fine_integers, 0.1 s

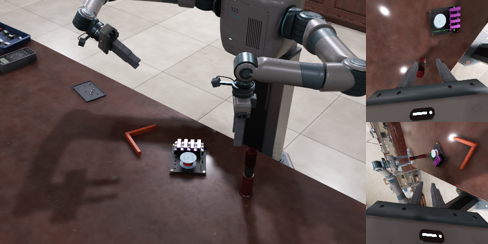R 553 -207 289, -16 88 -45, -28 -48 -83, 26. L 599 290 223, 1 -1 -100, -79 -61 0, 61. Base. Camera 1709 943 1217, -63 -50 -60, -63 77 2
55307,-20714,28883,-20503,2012,3412,2638,59853,29025,22278,28130,-13898,160,6148,0,0,0

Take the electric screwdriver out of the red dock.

55298,-20714,28832,-20502,2012,3412,2638,60075,33857,22825,28168,-13909,121,6148,-1,-12,3
